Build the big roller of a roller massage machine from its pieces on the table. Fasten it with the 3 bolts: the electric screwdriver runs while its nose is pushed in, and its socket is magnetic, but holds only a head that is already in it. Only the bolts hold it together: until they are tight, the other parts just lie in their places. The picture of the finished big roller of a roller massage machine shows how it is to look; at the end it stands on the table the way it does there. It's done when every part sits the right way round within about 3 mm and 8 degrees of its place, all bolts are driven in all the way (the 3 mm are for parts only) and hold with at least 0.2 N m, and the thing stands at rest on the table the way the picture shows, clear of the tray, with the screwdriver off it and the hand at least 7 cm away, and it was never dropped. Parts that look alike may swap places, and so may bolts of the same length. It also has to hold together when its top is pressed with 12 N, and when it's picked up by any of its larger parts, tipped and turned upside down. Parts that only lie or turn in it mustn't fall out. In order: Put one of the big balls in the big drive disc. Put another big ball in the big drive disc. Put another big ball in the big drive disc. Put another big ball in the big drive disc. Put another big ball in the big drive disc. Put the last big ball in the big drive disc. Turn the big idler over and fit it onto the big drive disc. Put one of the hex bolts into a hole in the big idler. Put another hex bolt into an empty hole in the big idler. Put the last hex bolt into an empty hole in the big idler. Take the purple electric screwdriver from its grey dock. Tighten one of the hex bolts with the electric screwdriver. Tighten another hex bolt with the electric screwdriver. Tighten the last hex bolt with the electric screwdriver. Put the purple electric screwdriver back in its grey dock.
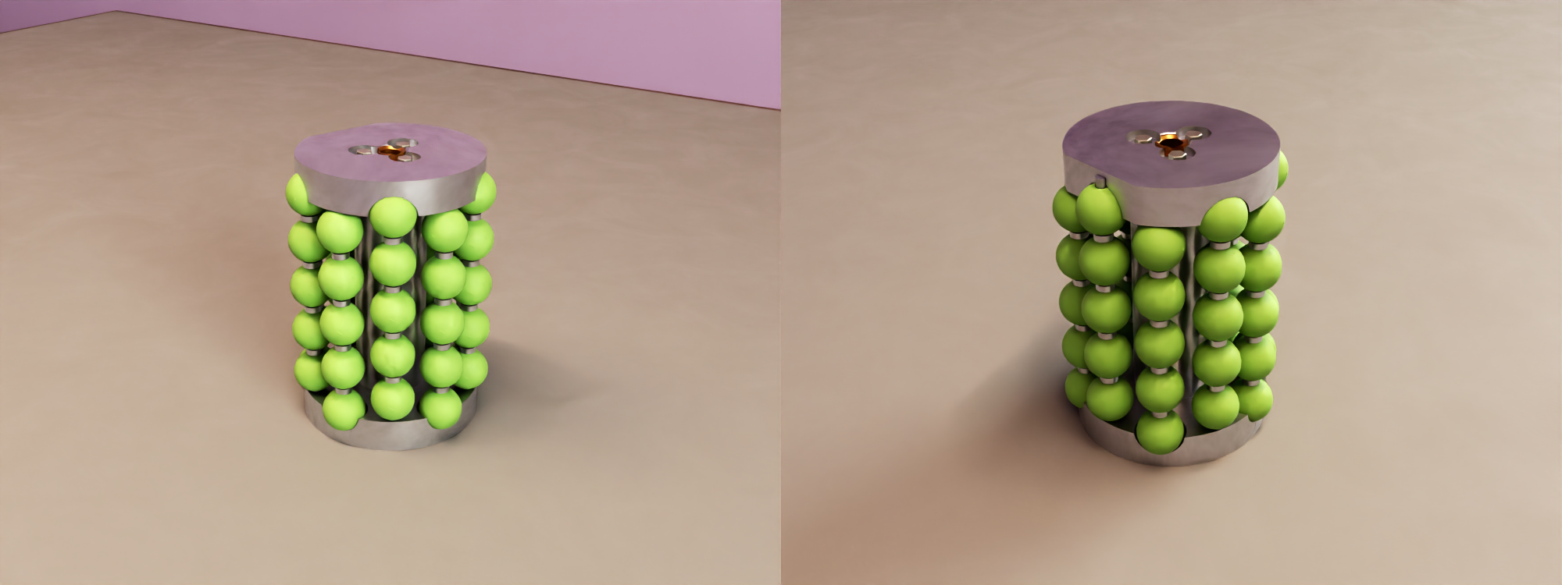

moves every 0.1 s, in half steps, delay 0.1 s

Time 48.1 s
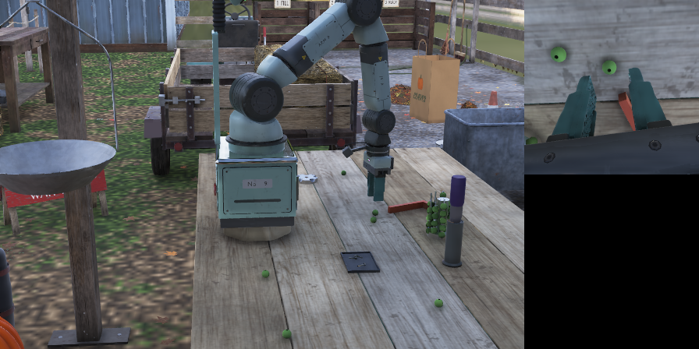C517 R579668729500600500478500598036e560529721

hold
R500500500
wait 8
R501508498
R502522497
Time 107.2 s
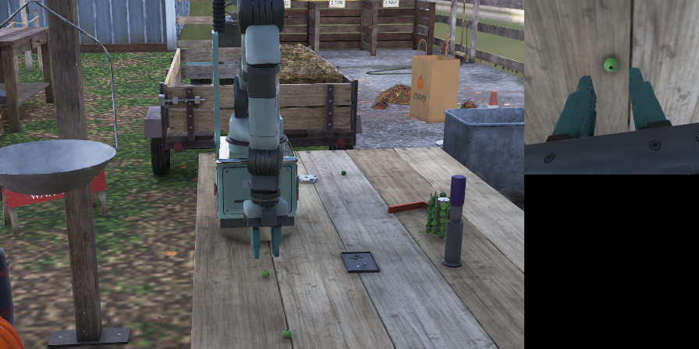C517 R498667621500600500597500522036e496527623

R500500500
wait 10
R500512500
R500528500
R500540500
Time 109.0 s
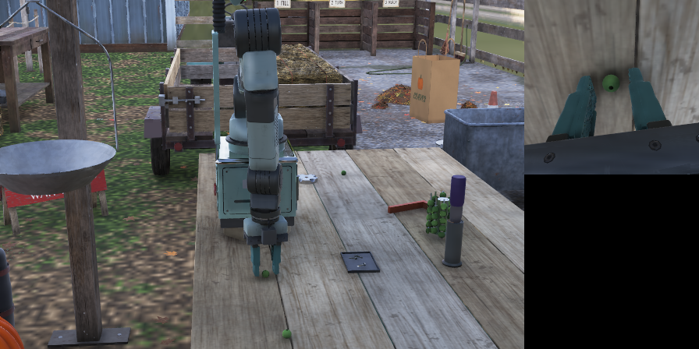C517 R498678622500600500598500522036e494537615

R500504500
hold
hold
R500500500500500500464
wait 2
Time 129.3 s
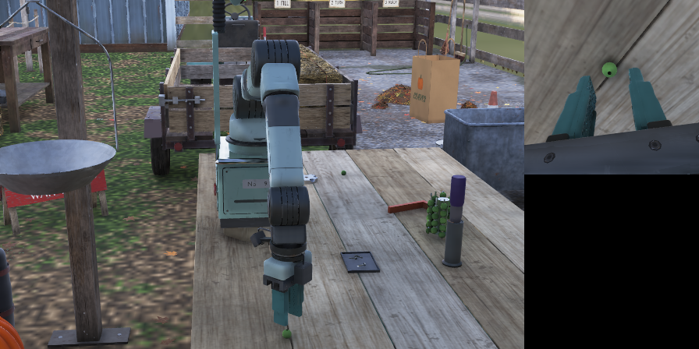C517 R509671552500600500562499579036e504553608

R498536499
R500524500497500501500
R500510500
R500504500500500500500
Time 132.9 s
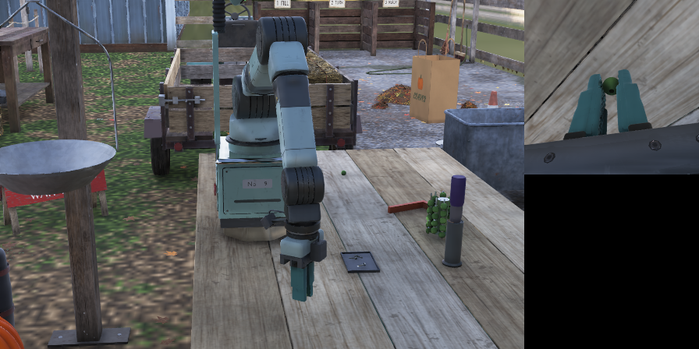C517 R518662565502600498550501587016e507541614

R552452572501474498500
R555454571499472497500
R555460571499472497500
R555466574499472497500
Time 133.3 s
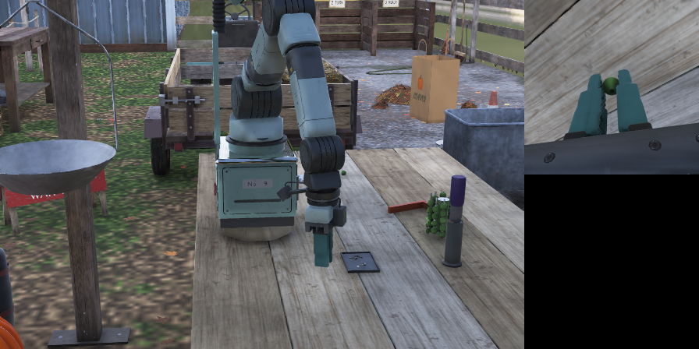C517 R530651581504600498531501595016e511527625

R556470577502470497500
R557476575502470497500
R559484579499470497500
R560492582499468497500
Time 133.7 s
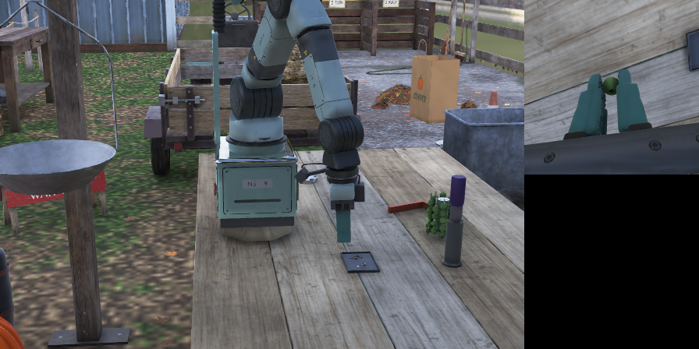C517 R542645597506600499509500600016e514519634

R558498581502468497500
R558500581502468497500
R557500580500468496500
R560502582500466496500
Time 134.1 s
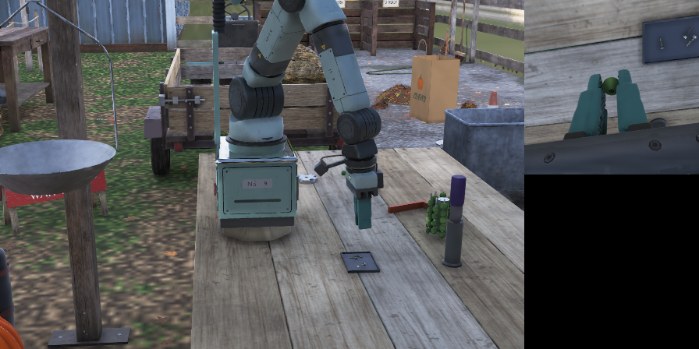C517 R555645615508600501485500599016e520515641

R560500582502466497500
R560498582502468497500
R558500581502468497500
R558500581502468497500
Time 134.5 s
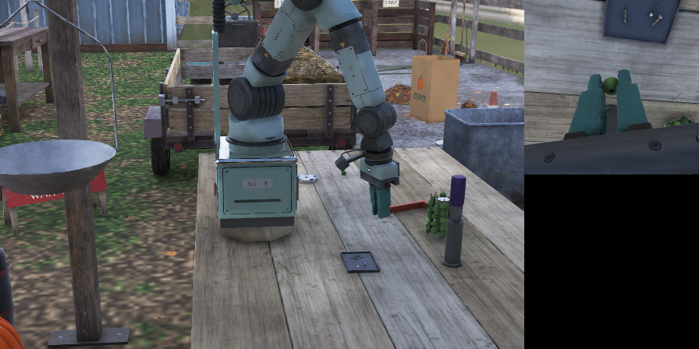C517 R568645633510599504461500592016e527514647

R559500579502470497500
R561500580502470497500
R560500582502470497500
R560500582501472498500
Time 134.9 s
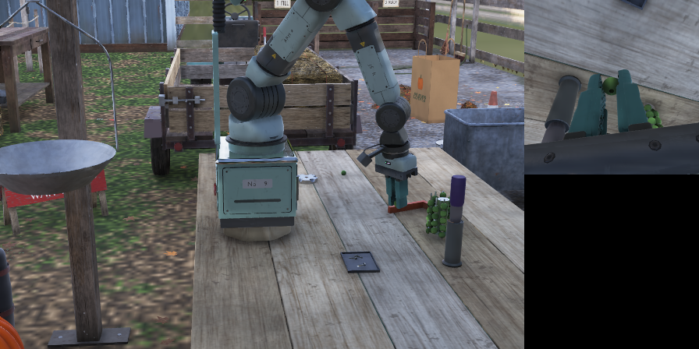C517 R581645651511599508440500580016e535515653

R560500582501472498500
R559500579502474497500
R558500581504474498500
R559500583503476499500
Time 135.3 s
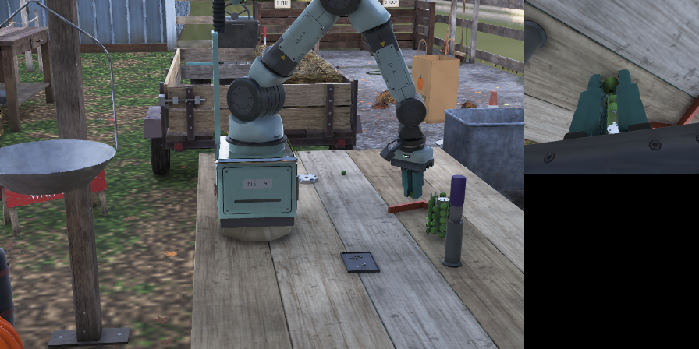C517 R594645669511599511425501566016e544517660

R560500582501478498500
R556502577502480497500
R546506566502484497500
R536510553503488499500
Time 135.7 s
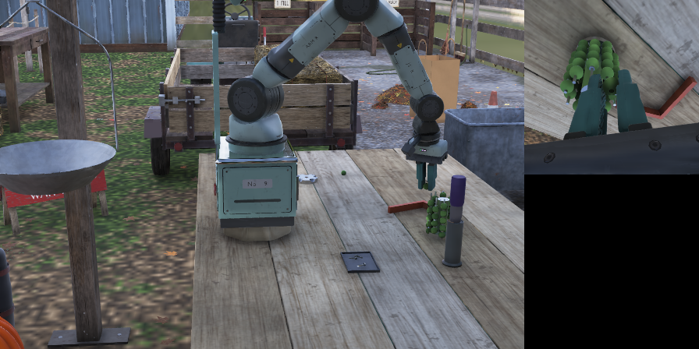C517 R606645686510598514415501553016e553521667

R522516530
R509520512500498500500
R502512501
hold
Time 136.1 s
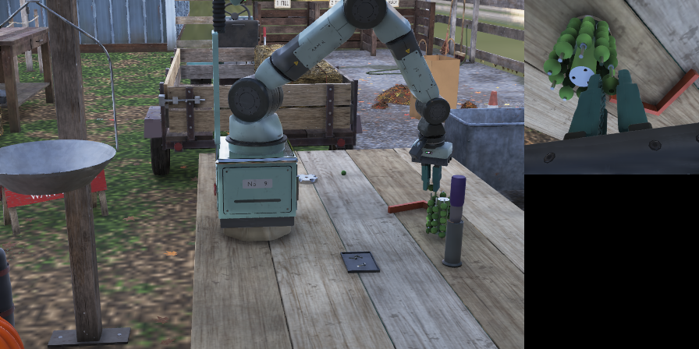C517 R610649692509598515413500549016e558525670

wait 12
R500502500
R500506500499500502500
R502508501498500503500
R502506501
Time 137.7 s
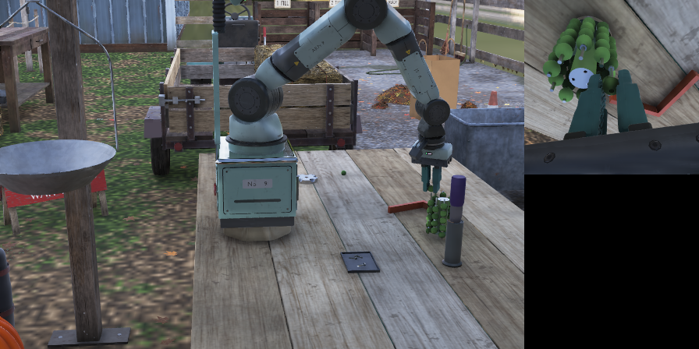C517 R610649692508599515413500549016e559526671

R500504500
R501504503
hold
R502502501
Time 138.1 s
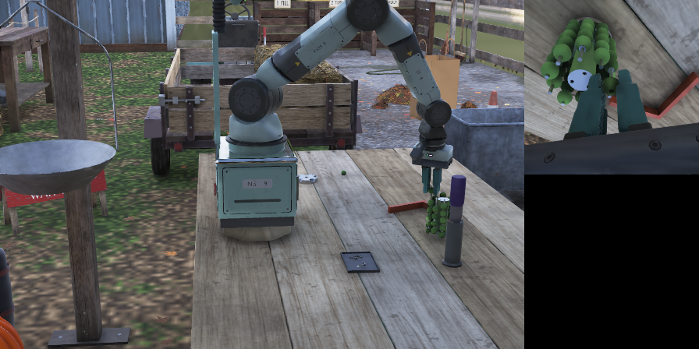C517 R611650692507599514413499549016e560527671

R501502503496500502500
R501502503490500505500
R501502503486500508500
R501502503485500509500
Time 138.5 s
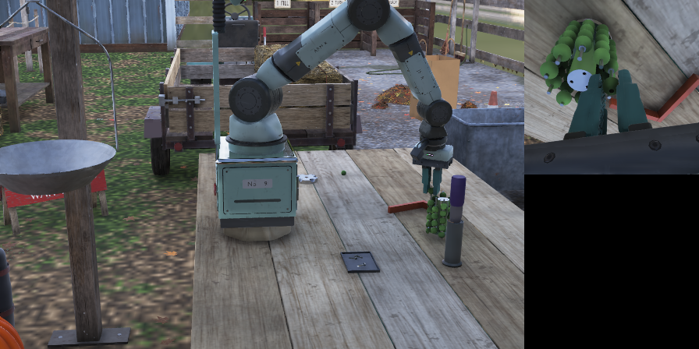C517 R611651693505599511413499549016e561526675

R502502501486500508500
R500502500490500505500
R500504500493500503500
R500508500
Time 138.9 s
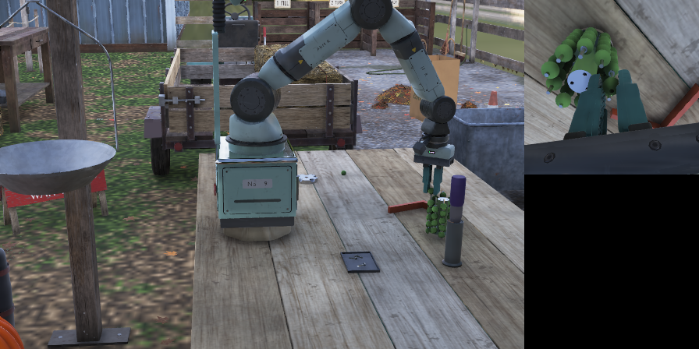C517 R611651693500600500413499549016e563527683

R500508500
R500508500
R500508500
R502508501
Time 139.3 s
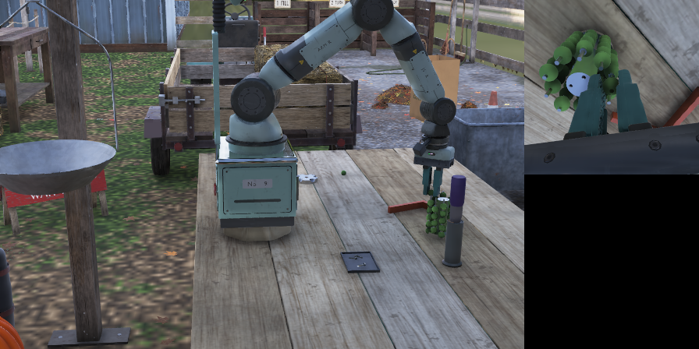C517 R611653693499600499413500550016e564528684

hold
hold
hold
R502502501
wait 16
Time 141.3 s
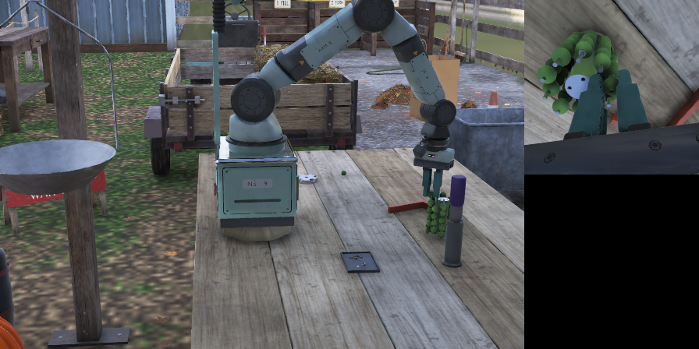C517 R611654693499600499413499550016e564529684

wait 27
R500500500500500500515
R500500500500500500506
hold
hold
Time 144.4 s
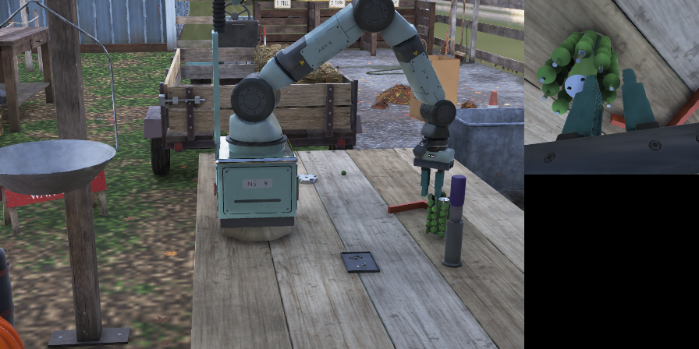C517 R611654693499600499413499550031e565529684

R501494498
R501482498
R501468503500500500514
R499454506
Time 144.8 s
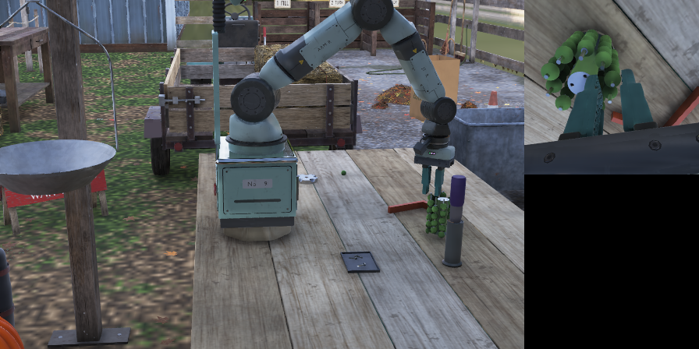C517 R611651693499600499413500550022e564528684

R495442520500498500500
R486438545
R479446569500498500500
R474462585
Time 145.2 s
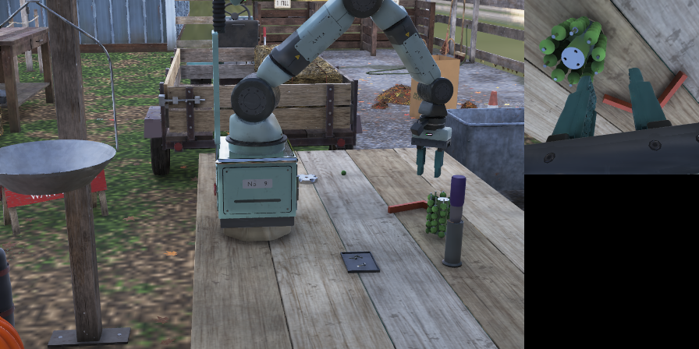C517 R609639700499600499413500549036e557520686

R472476595500498500500
R471484597502496501500
R471486600
R471492597500498500500
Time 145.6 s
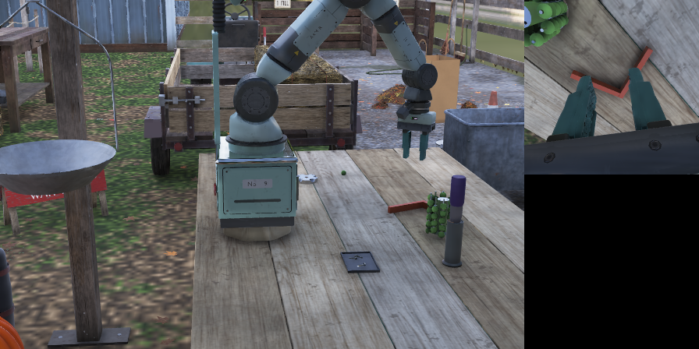C517 R602633720499600500412500547036e552515696

R471494597500496500500
R471494597
R470496599500498500500
R470500599500496500500
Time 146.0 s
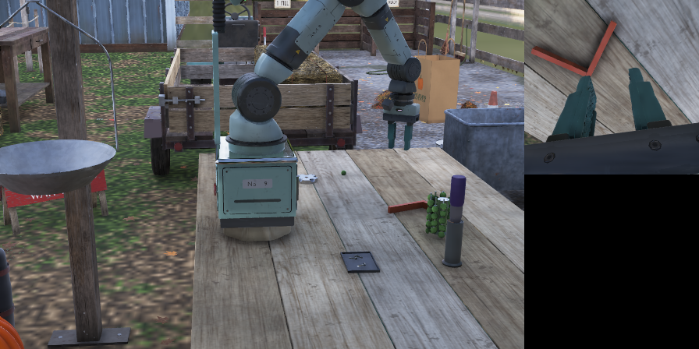C517 R596632742499600499411500545036e550515708

R469502600
R471502597501496498500
R471500600501496498500
R471500600502496501500
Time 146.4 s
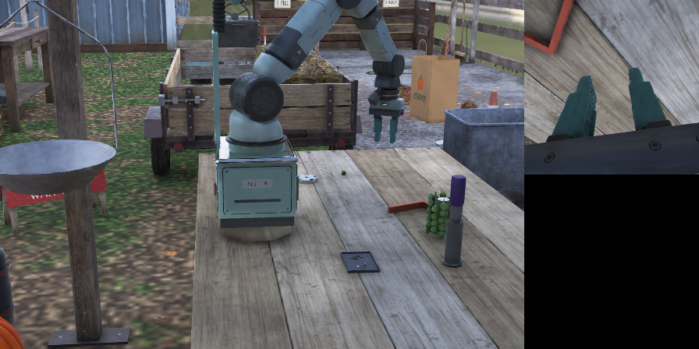C517 R589632763500600499409500542036e548517720

R470500599502496501500
R469502600
R470506599500498500500
R470510599500496500500
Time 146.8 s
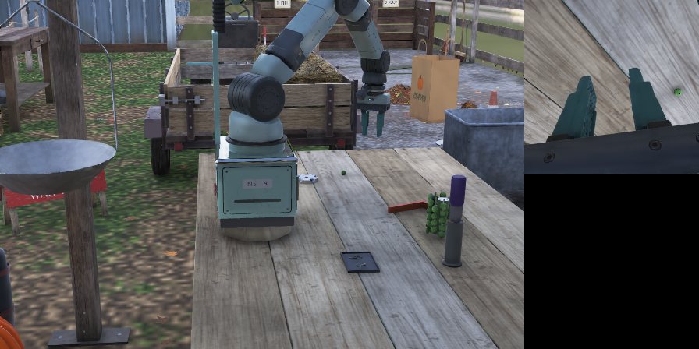C517 R582632785500600500409500541036e547521732

R469514596501496498500
R468520598501496498500
R471526597
R473530594502498501500
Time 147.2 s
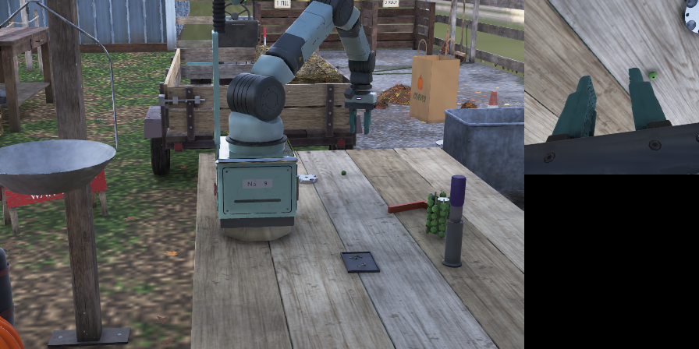C517 R575636807500600499407500538036e545530745

R474538587502496501500
R476550581
R478568571501498498500
R485580552501498498500
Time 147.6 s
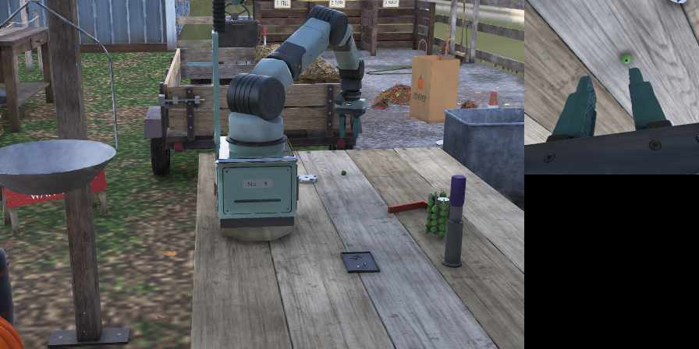C517 R569646826499600500407500536036e543544759

R490584536
R495580520501498498500
R499562509
R501544503
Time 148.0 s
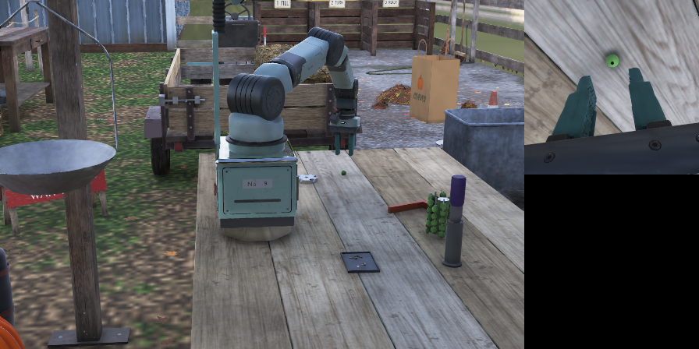C517 R567663832500600500406500535036e542561767

R500524500
hold
hold
hold
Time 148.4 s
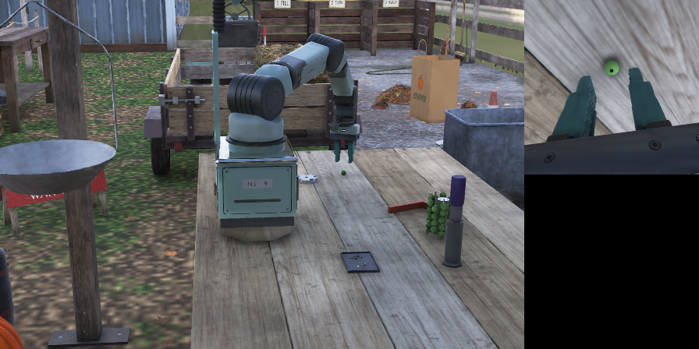C517 R567668832500600500406500535036e542565769

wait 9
R500502500
R499512502
R499528502
R500540500
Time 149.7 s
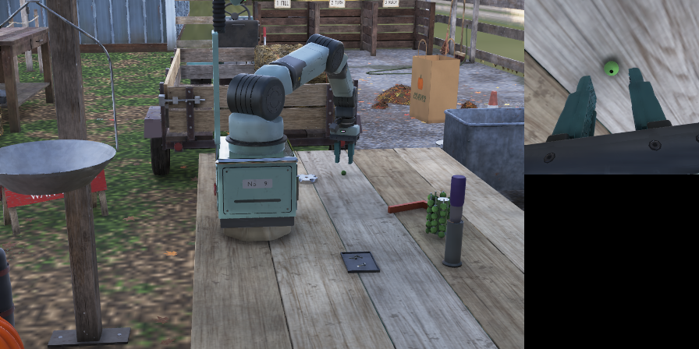C517 R567669833500600500406500535036e542566769

R500548500
R500538500
R501528498
R502514501
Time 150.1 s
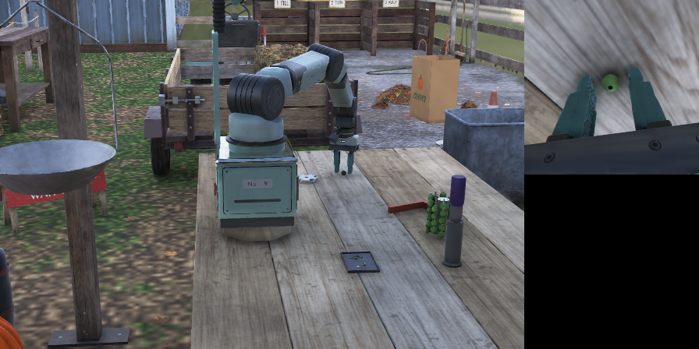C517 R567678833500600500406500535036e542573770

hold
R500500500
R501500498502500501464
hold
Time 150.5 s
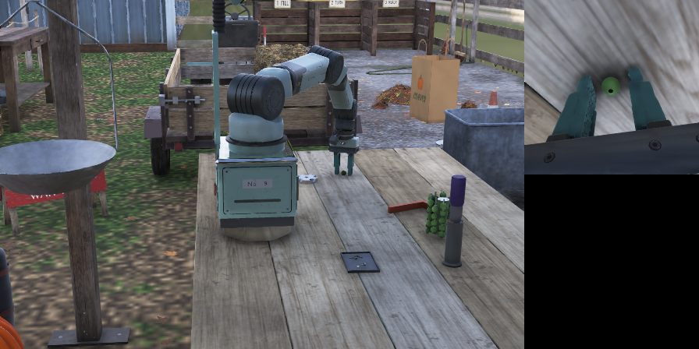C517 R567679833500600500406500535036e542575770

R500500500500500500500
hold
hold
hold
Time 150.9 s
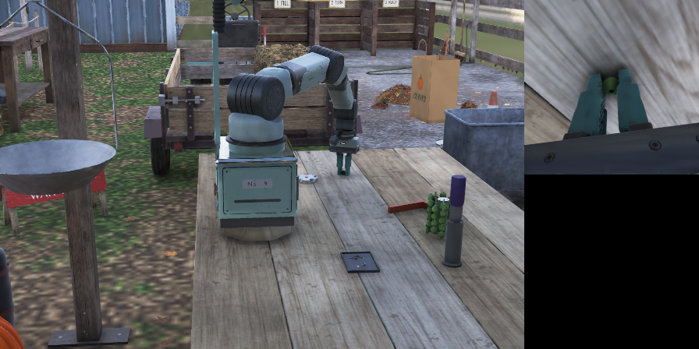C517 R567679833500600500406500535016e542574770

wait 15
R500492500
R500476500
R500460488500504500500
R500450465500510500500
R501442444500518500500
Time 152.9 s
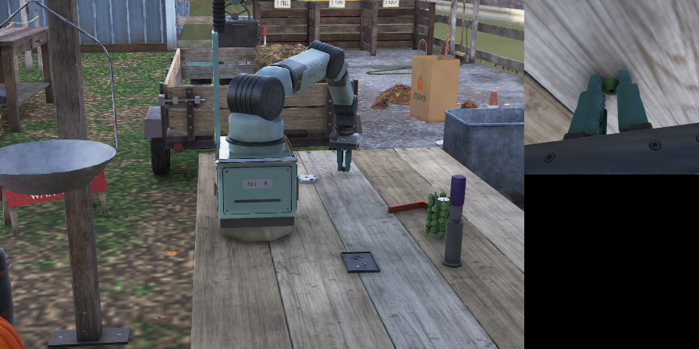C517 R567675832500600501407500536016e543569769

R502440428502524501500
R503442419503528499500
R502444417501530498500
R504446413500532500500
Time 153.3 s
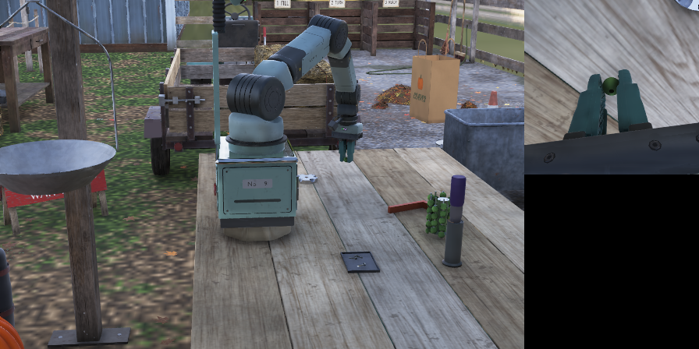C517 R568662817501600502414500551016e544548761

R507452413500534500500
R508458415501534498500
R509460414501536498500
R511466413501536498500
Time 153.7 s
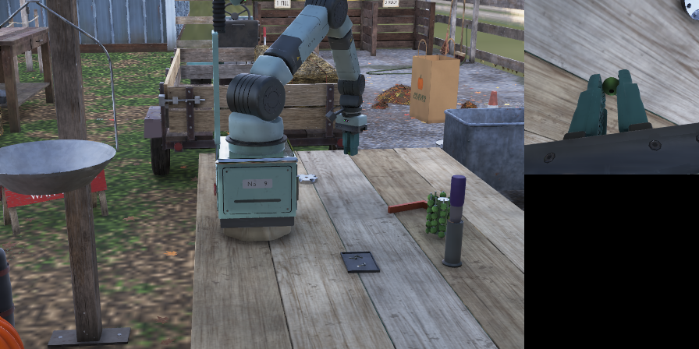C517 R569651798503600503430500571016e541531750

R515472408501538498500
R515482408501538498500
R518490403502540497500
R520496402500540496500
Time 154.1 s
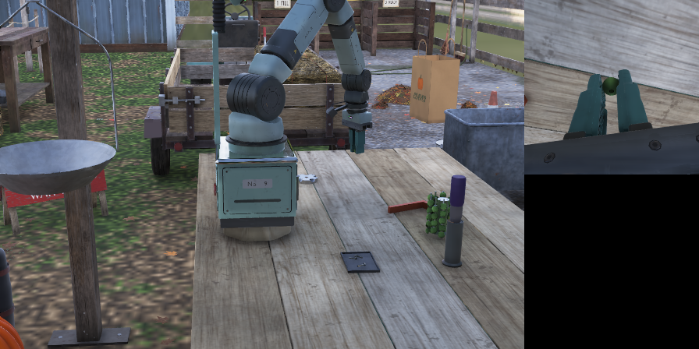C517 R572645778505600503453500588016e539520740

R523500401499542497500
R526500405499542497500
R527500406499540497500
R528500405499540497500
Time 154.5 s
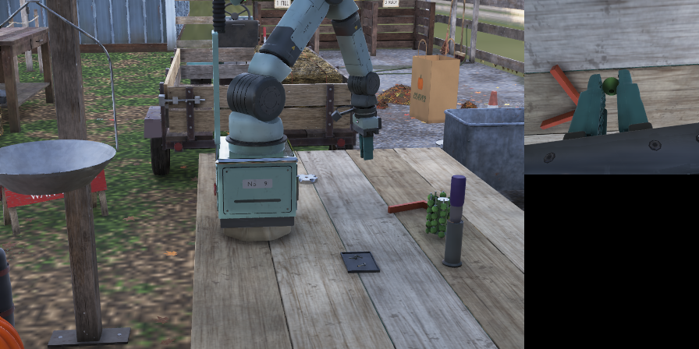C517 R577645757509600502482500598016e539515732

R531500408500540496500
R534500406500542496500
R534500411499540497500
R535500409498538496500
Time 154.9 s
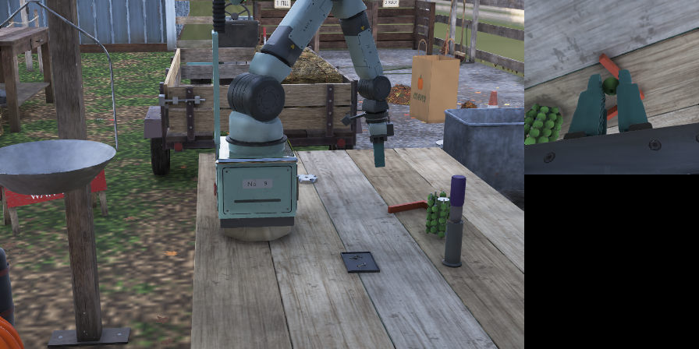C517 R584645737512599499513499599016e542514724

R538500408498538496500
R541502408498538496500
R542500409497536498500
R546500411498534499500
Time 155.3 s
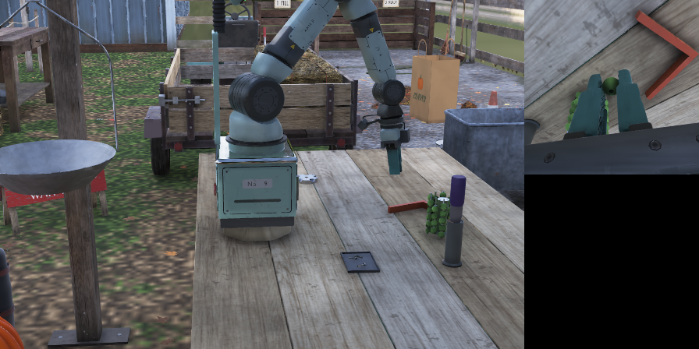C517 R592645717513599494541500591016e547515717

R547500412499532497500
R548500414498530496500
R550500418498526496500e529518461
R546504425498522499500
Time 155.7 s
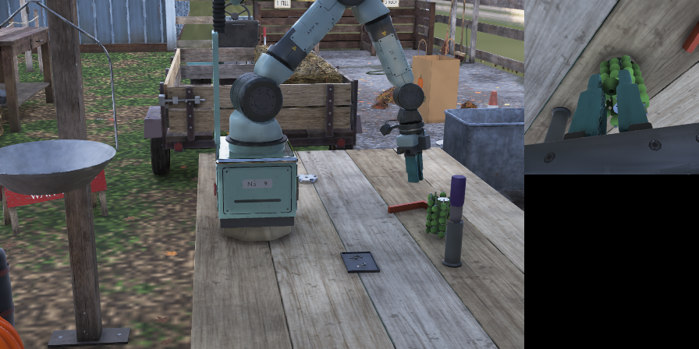C517 R603645698513599490563500578016e553517710

R537506440498518499500
R525512456498512499500
R511518479
R504518493
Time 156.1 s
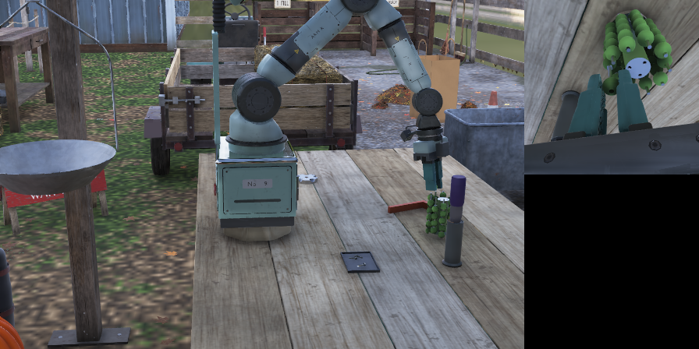C517 R611646684512599487573500569016e559522703

hold
R500502500500502500500
hold
R500500500500500500500
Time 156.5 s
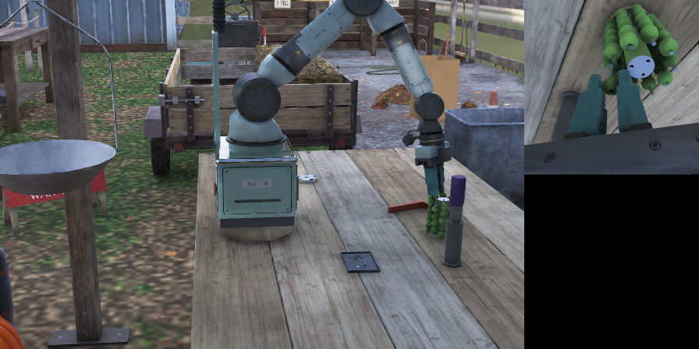C517 R611649683512598487573500568016e560523703

hold
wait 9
R499504502498500499500
R499506502498500496500
R500506500
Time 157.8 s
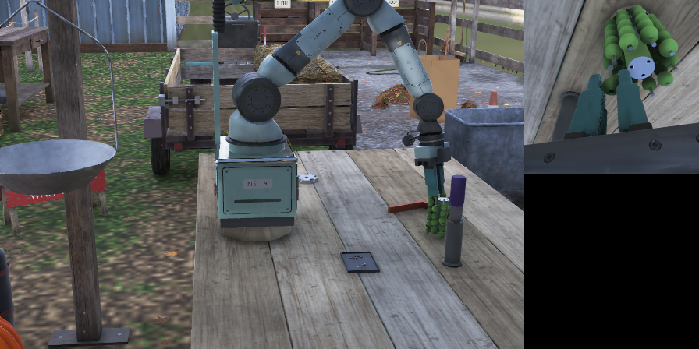C517 R611649683512598486573500568016e560523703

R501506498
R501504498
R501502498
R503502499
